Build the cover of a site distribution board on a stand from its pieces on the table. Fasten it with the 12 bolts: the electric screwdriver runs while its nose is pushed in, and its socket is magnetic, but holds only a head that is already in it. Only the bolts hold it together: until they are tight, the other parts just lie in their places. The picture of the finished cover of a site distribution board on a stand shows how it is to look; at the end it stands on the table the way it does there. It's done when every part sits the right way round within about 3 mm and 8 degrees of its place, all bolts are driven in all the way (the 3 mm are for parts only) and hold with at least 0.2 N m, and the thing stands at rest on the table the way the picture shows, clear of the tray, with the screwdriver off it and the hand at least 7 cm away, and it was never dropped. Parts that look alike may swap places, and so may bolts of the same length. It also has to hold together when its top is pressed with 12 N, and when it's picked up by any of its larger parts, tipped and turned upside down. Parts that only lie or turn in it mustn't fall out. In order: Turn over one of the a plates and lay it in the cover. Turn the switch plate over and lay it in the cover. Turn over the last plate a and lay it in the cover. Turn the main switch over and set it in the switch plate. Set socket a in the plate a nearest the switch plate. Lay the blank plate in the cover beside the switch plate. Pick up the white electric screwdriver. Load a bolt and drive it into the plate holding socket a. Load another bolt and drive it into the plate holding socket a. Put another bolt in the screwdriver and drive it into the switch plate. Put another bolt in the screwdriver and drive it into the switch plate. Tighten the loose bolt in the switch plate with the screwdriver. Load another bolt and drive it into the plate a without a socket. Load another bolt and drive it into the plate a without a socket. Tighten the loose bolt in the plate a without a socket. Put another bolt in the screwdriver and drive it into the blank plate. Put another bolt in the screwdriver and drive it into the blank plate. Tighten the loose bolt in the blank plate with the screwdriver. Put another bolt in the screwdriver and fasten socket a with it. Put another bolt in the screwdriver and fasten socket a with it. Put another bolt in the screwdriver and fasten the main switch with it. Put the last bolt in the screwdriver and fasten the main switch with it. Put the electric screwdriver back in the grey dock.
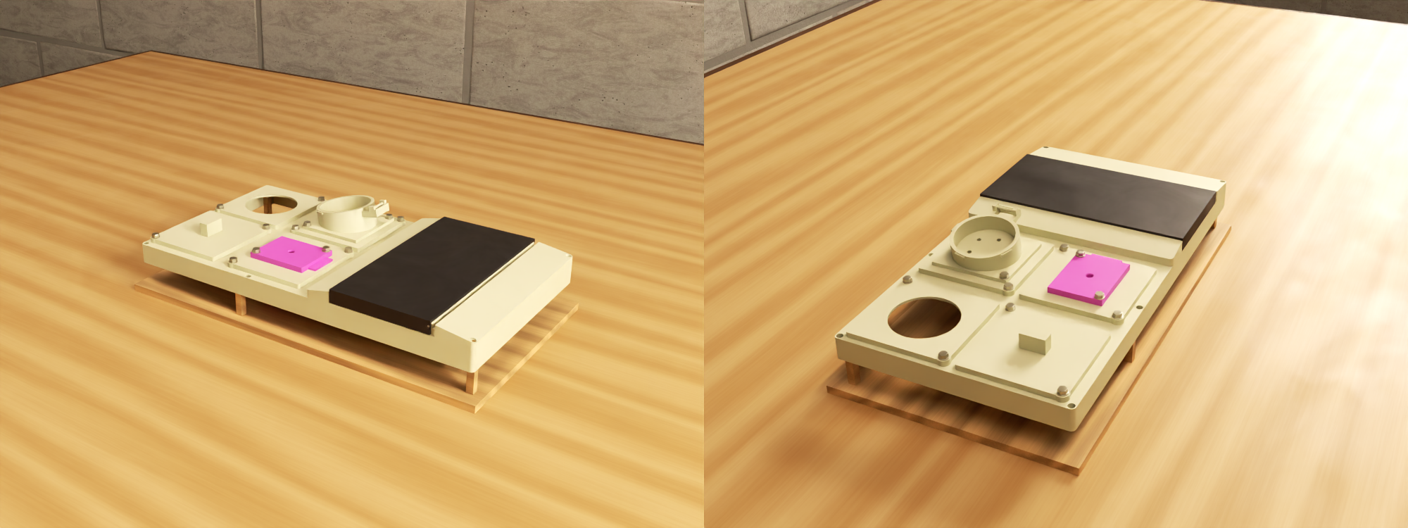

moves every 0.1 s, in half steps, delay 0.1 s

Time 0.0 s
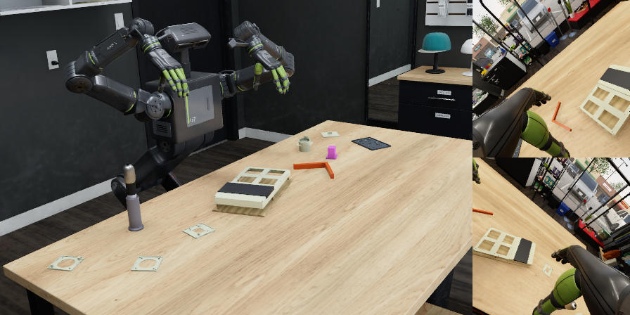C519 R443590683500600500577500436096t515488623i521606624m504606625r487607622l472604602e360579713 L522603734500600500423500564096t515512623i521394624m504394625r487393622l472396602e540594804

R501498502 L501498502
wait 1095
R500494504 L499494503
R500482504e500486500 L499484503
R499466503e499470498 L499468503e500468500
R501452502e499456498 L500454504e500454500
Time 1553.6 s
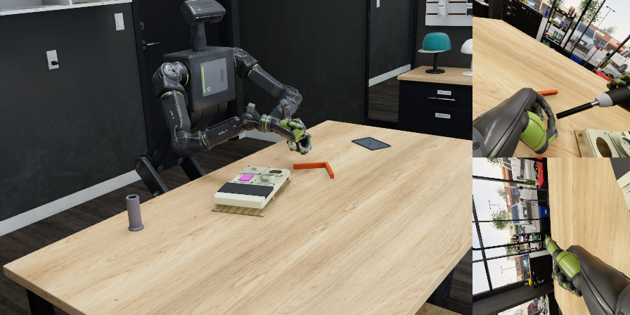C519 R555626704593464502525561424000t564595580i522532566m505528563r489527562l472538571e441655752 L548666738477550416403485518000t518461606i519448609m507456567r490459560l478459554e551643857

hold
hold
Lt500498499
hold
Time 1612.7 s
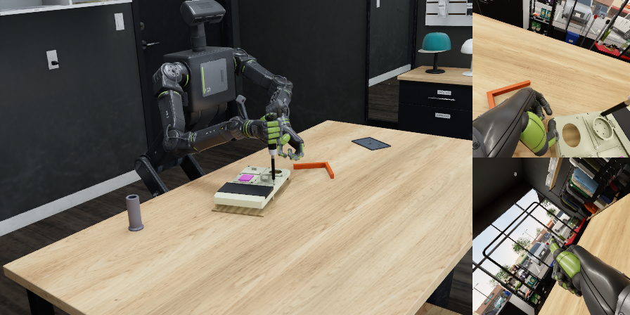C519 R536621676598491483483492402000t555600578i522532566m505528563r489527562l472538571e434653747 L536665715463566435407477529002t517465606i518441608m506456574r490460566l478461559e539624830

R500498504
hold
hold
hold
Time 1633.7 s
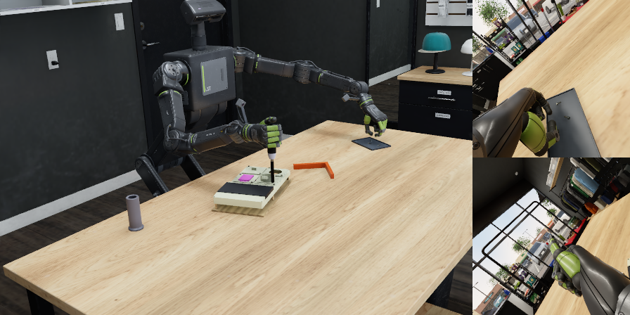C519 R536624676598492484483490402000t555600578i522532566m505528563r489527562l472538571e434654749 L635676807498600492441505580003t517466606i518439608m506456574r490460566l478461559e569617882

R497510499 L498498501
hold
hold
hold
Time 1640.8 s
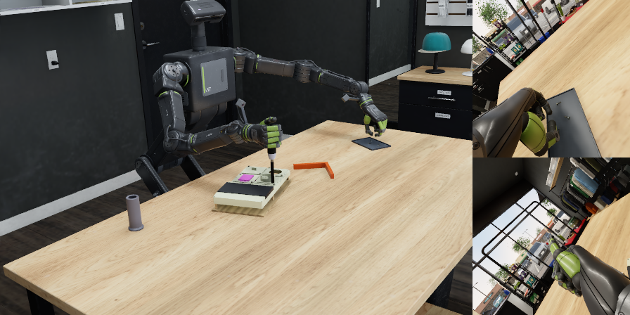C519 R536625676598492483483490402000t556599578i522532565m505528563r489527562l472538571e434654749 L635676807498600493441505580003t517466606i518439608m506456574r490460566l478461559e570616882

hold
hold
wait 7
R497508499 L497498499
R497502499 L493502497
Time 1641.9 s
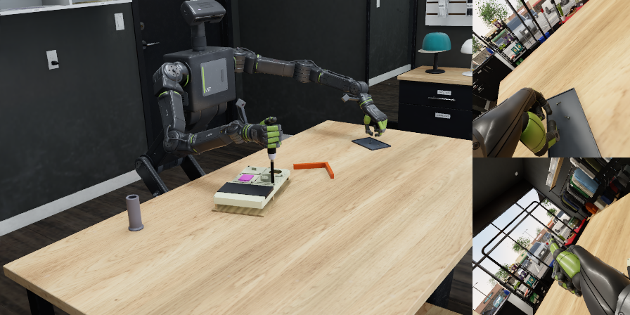C519 R536625676598492483483490402000t556599578i522532565m505528563r489527562l472538571e434654749 L635676807498600493441505580003t517466606i518439608m506456574r490460566l478461559e570616882

R496498500 L489508493
R496496500 L484514489500498500500
R496496498503500498500 L480516486
R494496490508500498500 L482518490
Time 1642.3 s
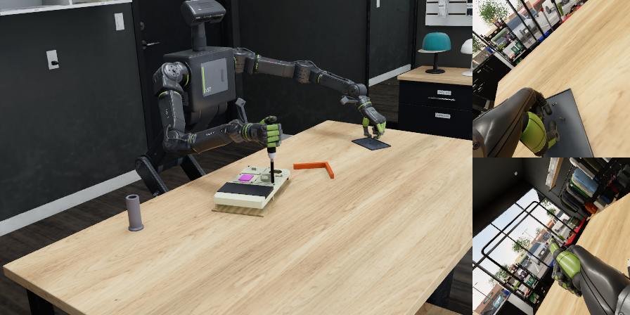C519 R535624676598492483483492402000t556599578i522532565m505528563r489527562l472538571e433654748 L633680804498600493440505580003t517466606i518439608m506456574r490460566l478461559e569617882

R493496481514502496500 L487518494
R492498467521502496500 L494516499
R489500460526500496500 L498512501
R487502456529500494500 L498508501
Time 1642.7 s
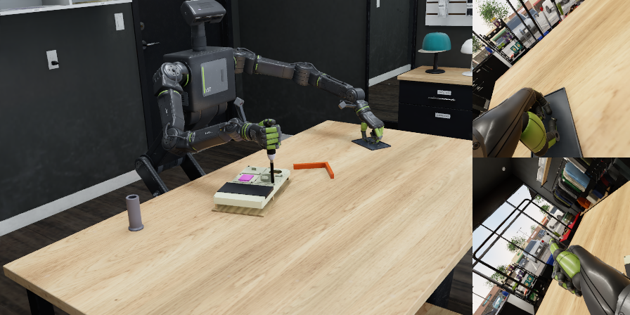C519 R534624669598491482482506402000t556599578i522532565m505528563r489527562l472538571e433649744 L631684804498600493440505580003t517466606i518439608m506456574r490460566l478461559e569619881

R487504456529500494500e493460469
R488506458527500495500 L498500501
R489506462526500496500 Lt500496500i500505500
R492504475517500497500
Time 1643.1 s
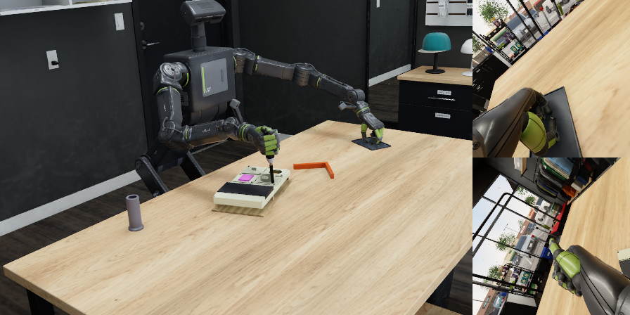C519 R532626659598490480483527405000t556599578i522532565m505528563r489527562l472538571e431641738 L631684803498600493440505580002t517466606i518440608m506456574r490460566l478461559e569620881

R493500485509502499500 Li500505500
R497494495506502501500 Lt500498501i500505500
R499488498
R499482498 Lt500499501i500504500
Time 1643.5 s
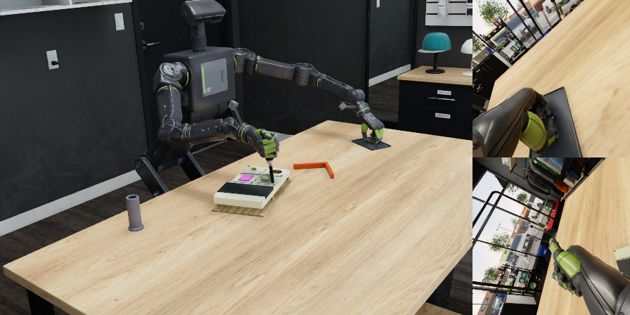C519 R531626657597490479483531407000t555600578i522532565m505528563r489527562l472538571e432640737 L631684803498600492440505580000t517462606i519447608m506456574r490460566l478461559e569619881

R498478497 Lt500500499i500502499m500500499
R497478499 Lt501499499i501503499m500500497r500500497l501499498
R499480503 Lt501498499
R500476504 Lm500500497r500500497l501500497
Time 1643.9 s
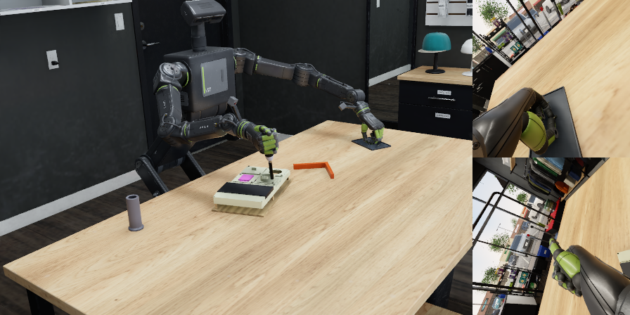C519 R531622656597491479483531407000t555600578i522532565m505528563r489527562l472538571e432638736 L632684803498600493440505580000t518462606i520448607m506456572r490460564l479460558e569620881

R500472504e499482491 Lt500498499m500500497r500500497l500500498
R500476504 Li500502499m500500497l500500498
R499482503 L497498502m500500497r500499498l500499498
L497496502
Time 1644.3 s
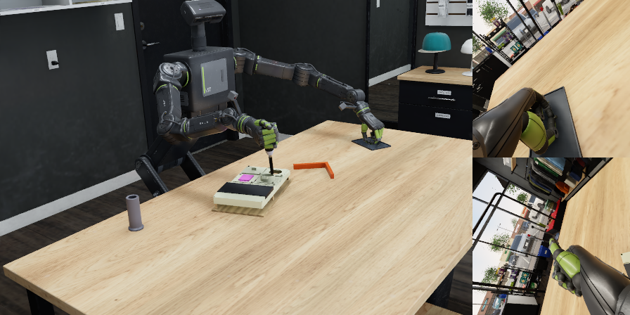C519 R531618656597491479483531407000t555600578i522532565m505528563r489527562l472538571e431635735 L631684803498600493440505580000t518462606i519448608m506456568r490460561l479460555e569619881

L498492501r500499499
L498486501r500499499
L498480501
L499478503
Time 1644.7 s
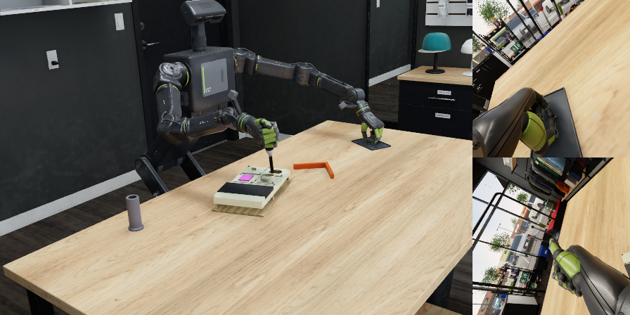C519 R532618656597491479483531407000t555600578i522532565m505528563r489527562l472538571e431635735 L631683803498600493440505580000t518462606i519449608m506456567r490459560l479459554e569619881

L499478503
L499480503
R498496501 L498486504
L497492502
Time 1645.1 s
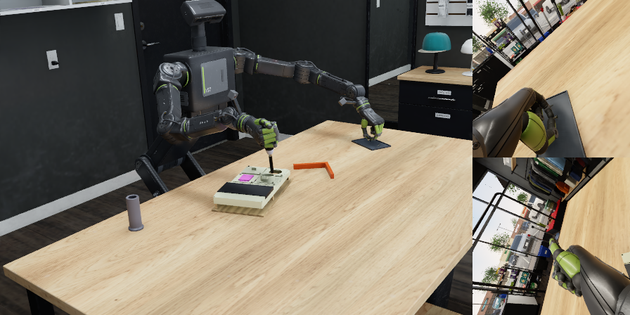C519 R531618656597491479483531407000t555600578i522532565m505528563r489527562l472538571e431635735 L632679803498600493440505580000t518462606i519449608m506456567r490459560l479459554e569617882

hold
L498496501
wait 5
R500496504 L497498502
R504494510503498498500 L491496496498498501500
R509492518505496497500 L481496493497496502500
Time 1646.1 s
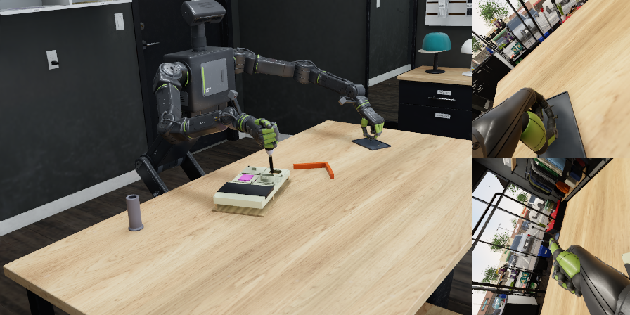C519 R532618657597490479483531407000t555600578i522532565m505528563r489527562l472538571e431635735 L631678803498600492440505580000t518462606i519449608m506456567r490459560l479459554e570617883

R520490528511494495500 L468494482491492505500
R530486541516492492500 L456490471488490507500
R541478555520488487500 L443488460485488509500e502492508
R548474567524486485500e524500504 L435488451481484512500
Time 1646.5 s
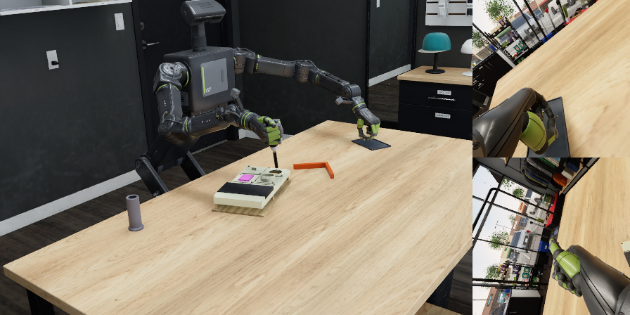C519 R537616663598487483490541409000t555600578i522532565m505528563r489527562l472538571e434636736 L624677798495599486435508575000t518462606i519449608m506456567r490459560l479459554e570615886

R549474573527486486500 L428488448480484513500
R546478571527486486500 L426488449480484513500
R539482560522486486500e523504507 L428490452481484512500
R529486548517490490500 L431492456481484512500
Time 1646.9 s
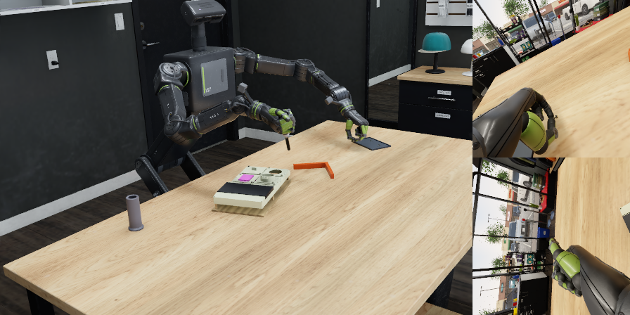C519 R547611679597478490505558418000t555600578i522532565m505528563r489527562l472538571e439637737 L608675785489595470425512566000t518462606i519449608m506456567r490459560l479459554e570616886

R521490534513492494500 L428490455480484513500
R515492521508494498500 L428488455480484513500
R506494510 L426488452480482513500
R500496504500500500500 L425492447481482512500e484540470
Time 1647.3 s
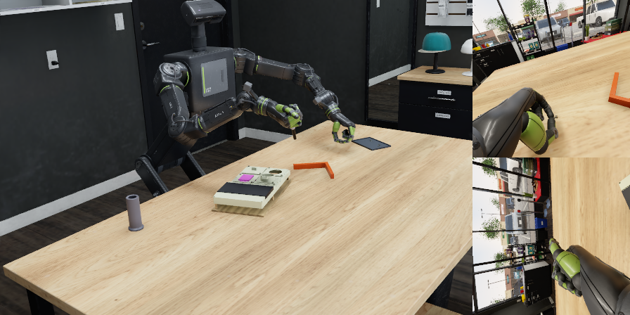C519 R552609685596474493511564424000t555600578i522532565m505528563r489527562l472538571e441638738 L595673776486589457418514556000t518462606i519449608m506456567r490459560l479459554e569622885

L426494445481484512500
L427492446480484513500i500502499
L432488450480484513500
L433486452481484512500e474540457
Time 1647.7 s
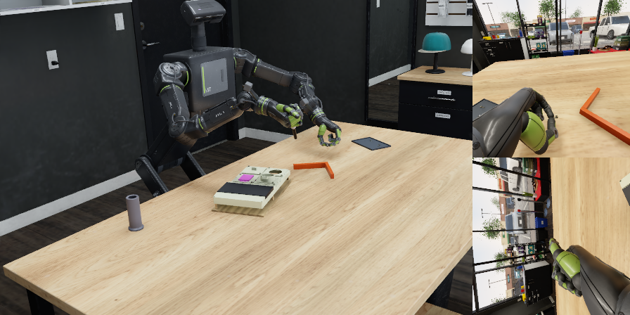C519 R552609685596474493511563423000t555600578i522532565m505528563r489527562l472538571e442638738 L579672764485581443410513543000t518462606i519449608m506456567r490459560l479459554e564631879

L433486452481484512500
R499496503 L430488451481484512500
L429490450481484512500e456540447
L431490449481484512500
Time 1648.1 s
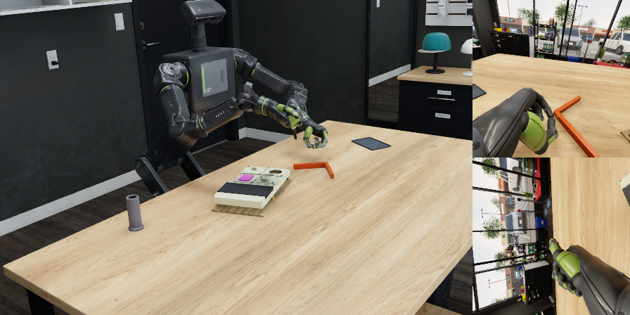C519 R552609685596474493511563423000t555600578i522532565m505528563r489527562l472538571e442638738 L565669752486570431405510530000t518462606i519449608m506456567r490459560l479459554e557641869

L439494455482486509500
L449498466485488507500e459526460
L462498476490490506500
L476496484493494504500
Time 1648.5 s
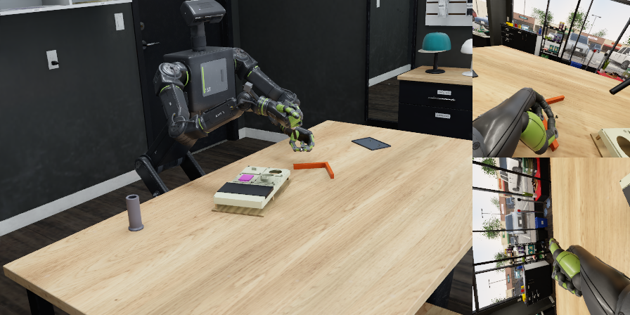C519 R552610685596474493511563424000t555600578i522532565m505528563r489527562l472538571e442638738 L550667740489559420402506517000t518462606i519449608m506456567r490459560l479459554e546648857

L489496493
hold
hold
hold
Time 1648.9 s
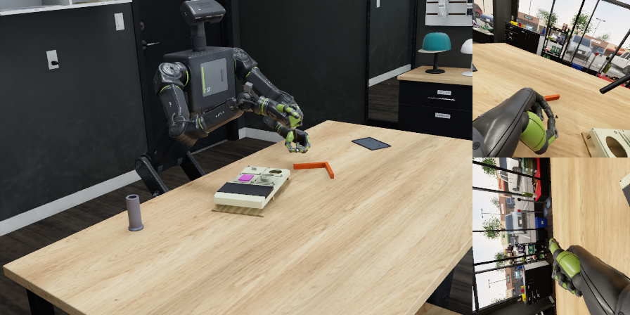C519 R552609685596474493512563423000t555600578i522532565m505528563r489527562l472538571e442638739 L548667739490558419401505516000t518462606i519449608m506456567r490459560l479459554e545649856

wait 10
Lt500498500
hold
hold
Li500503498
